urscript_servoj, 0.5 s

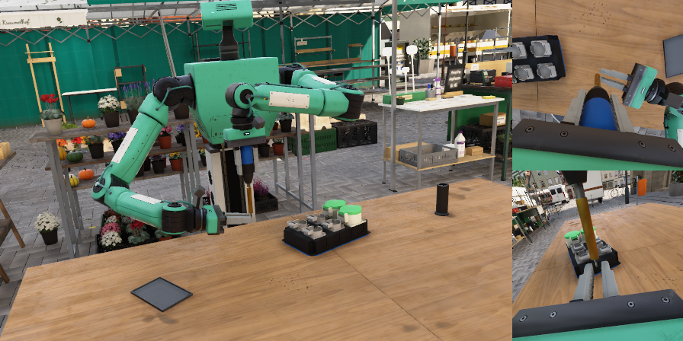R joints 18 39 -33 96 -58 56 -84, 535 -126 131, 9 98 -15, 100 -9 -1, 13. L joints 82 3 -78 88 80 -100 83, 537 -111 279, 2 0 -100, 0 -100 0, 36. Torso joints 678. Base. Camera 1671 -445 600, -92 29 -27, 32 94 -7
servoj([0.3105, 0.6890, -0.5778, 1.6696, -1.0185, 0.9860, -1.4650]) # right
rq_move(225) # right
servoj([1.4279, 0.0494, -1.3700, 1.5335, 1.3970, -1.7536, 1.4540]) # left
rq_move(172) # left
set_torso([0.678])
set_base([0.000, 0.000, 0.0000])

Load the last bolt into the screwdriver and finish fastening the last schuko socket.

servoj([0.2905, 0.8012, -0.4942, 1.7268, -0.9363, 1.0415, -1.4389]) # right
servoj([1.4058, 0.2267, -1.3422, 1.6513, 1.4020, -1.7668, 1.3896]) # left
rq_move(255) # left
set_base([0.000, 0.000, -0.0001])
